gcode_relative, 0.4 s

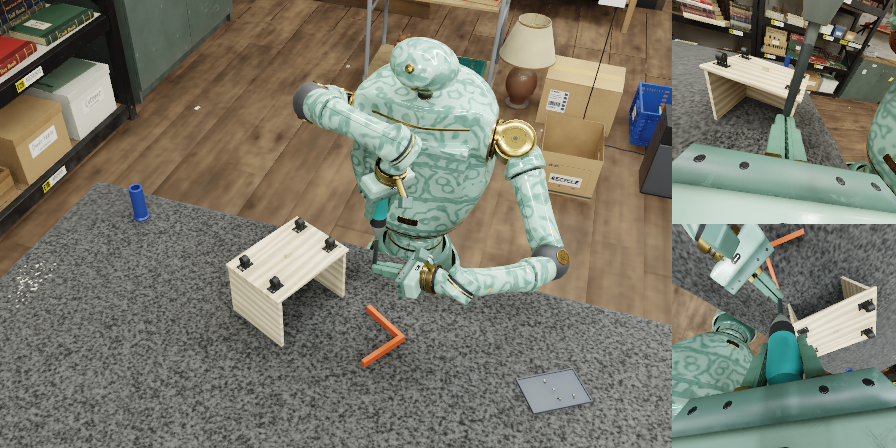R 487 -9 1115, -15 -20 -97, 80 -61 0, 37. L 492 5 945, -17 -96 -24, -98 17 0, 2. Base. Camera 1602 268 2087, -71 -24 -66, -33 94 2

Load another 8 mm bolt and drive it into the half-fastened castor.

T1 G91 G1 X-1.1 Y1.3 Z-0.4 A-0.2 B-0.1 C-27.2 S0.0
T2 G91 G1 X0.0 Y0.0 Z0.0 A0.0 B0.0 C0.0 S0.3
